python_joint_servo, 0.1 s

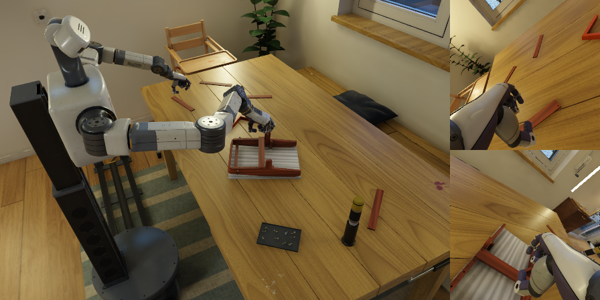R joints 83 21 -93 75 48 -80 89, 689 -116 160, 0 0 -100, 88 -47 0, 21, tips 17 21 106, 17 72 107, 7 43 75, -10 40 66, -21 39 59. L joints 61 83 -83 94 61 -36 39, 526 519 98, 0 -1 -100, -98 -19 0, 25, tips 16 -19 106, 16 -74 108, 6 -43 74, -10 -40 66, -21 -39 60. Torso joints 701. Base. Camera 125 -1159 1037, 27 73 -63, 91 -40 -7
right.servo_j([1.443, 0.364, -1.629, 1.311, 0.833, -1.398, 1.553])
right.gripper.move(0.021)
right.move_thumb(0.017, 0.021, 0.106)
right.move_index(0.017, 0.072, 0.107)
right.move_middle(0.007, 0.043, 0.075)
right.move_ring(-0.010, 0.040, 0.066)
right.move_little(-0.021, 0.039, 0.059)
left.servo_j([1.064, 1.443, -1.452, 1.648, 1.060, -0.630, 0.683])
left.gripper.move(0.025)
left.move_thumb(0.016, -0.019, 0.106)
left.move_index(0.016, -0.074, 0.108)
left.move_middle(0.006, -0.043, 0.074)
left.move_ring(-0.010, -0.040, 0.066)
left.move_little(-0.021, -0.039, 0.060)
torso.move(0.701)
base.move(0.000, 0.000, 0.000)

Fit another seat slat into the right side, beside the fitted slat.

right.servo_j([1.443, 0.363, -1.629, 1.309, 0.833, -1.398, 1.552])
right.move_little(-0.021, 0.040, 0.059)
left.servo_j([1.052, 1.458, -1.445, 1.580, 1.107, -0.609, 0.641])
